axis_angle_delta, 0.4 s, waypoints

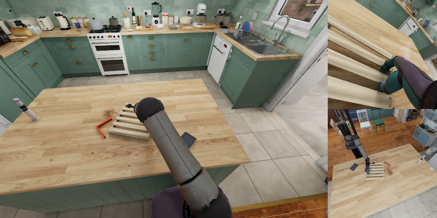R 705 179 42, 1 0 -100, 88 -47 0, 26, tips 11 25 124, 23 65 125, 6 68 125, -10 43 56, -22 42 51. Base. Camera 23 144 805, 70 -9 -71, -13 -99 0

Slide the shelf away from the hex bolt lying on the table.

position: 0.0 0.0 -0.2; rotation: 0.04 0.33 -0.94 0.5; gripper: 3.5; thumb: 0.1 -0.7 0.0; index: 0.0 0.6 0.0; middle: 0.0 0.6 0.0; ring: 0.0 0.0 0.0; little: 0.0 0.0 0.0
